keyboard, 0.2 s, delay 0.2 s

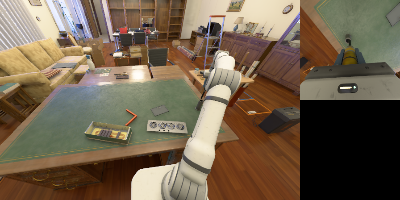R 450 442 664, -1 100 1, -95 -1 30, 32. Base. Camera 709, 0 66 75, 100 0 0

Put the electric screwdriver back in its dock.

> d2 x32
